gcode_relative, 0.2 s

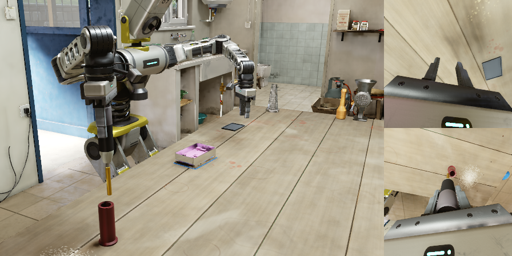R 393 -636 292, 1 1 -100, 44 -90 0, 36. L 432 259 132, 1 0 -100, -70 71 -1, 40. Base. Camera 967 -1302 553, -44 85 -29, 89 46 1

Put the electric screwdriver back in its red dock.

T1 G91 G1 X1.6 Y-13.0 Z0.7 A-0.1 B0.2 C-3.6 S26.5
